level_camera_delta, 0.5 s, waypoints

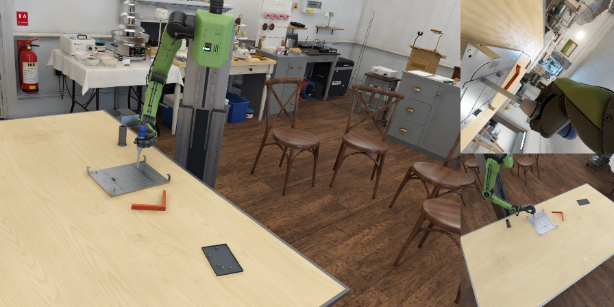R -303 759 1699, -46 1 -89, 89 1 -46, 10, tips 15 33 123, 23 60 124, 6 57 123, -10 44 55. Base. Camera 1657, 6 40 91, 99 -15 0

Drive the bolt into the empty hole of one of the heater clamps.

R501503502501501499490t506533484i498487495m499490495r500499500 B500500500
